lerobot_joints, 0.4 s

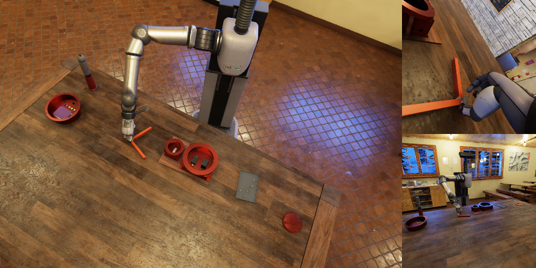R joints 130 79 10 89 -73 -11 -8, 463 -435 42, 4 1 -100, 100 6 4, 5, tips 15 26 92, 15 52 93, 5 37 63, -8 34 56. Torso joints 770. Base. Camera 1067 -117 1168, -52 1 -85, -14 99 10
{"j1.pos": 130.0, "j2.pos": 78.8, "j3.pos": 10.2, "j4.pos": 89.5, "j5.pos": -73.2, "j6.pos": -11.1, "j7.pos": -8.2, "grip.pos": 7, "thumb_x.pos": 14.5, "thumb_y.pos": 26.4, "thumb_z.pos": 91.6, "index_x.pos": 14.7, "index_y.pos": 52.1, "index_z.pos": 93.0, "middle_x.pos": 5.0, "middle_y.pos": 36.9, "middle_z.pos": 63.2, "ring_x.pos": -8.4, "ring_y.pos": 33.9, "ring_z.pos": 55.6, "t1.pos": 770.3, "forward.pos": 0.0, "left.pos": 0.0, "turn_left.pos": 0.0}

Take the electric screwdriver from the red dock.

{"j1.pos": 130.0, "j2.pos": 78.8, "j3.pos": 10.2, "j4.pos": 89.5, "j5.pos": -73.2, "j6.pos": -11.1, "j7.pos": -8.2, "grip.pos": 100, "thumb_x.pos": 13.7, "thumb_y.pos": -10.4, "thumb_z.pos": 103.6, "index_x.pos": 15.0, "index_y.pos": 89.2, "index_z.pos": 104.0, "middle_x.pos": 3.2, "middle_y.pos": 89.0, "middle_z.pos": 104.8, "ring_x.pos": -10.5, "ring_y.pos": 87.8, "ring_z.pos": 103.1, "t1.pos": 770.3, "forward.pos": -0.1, "left.pos": -0.2, "turn_left.pos": 0.0}
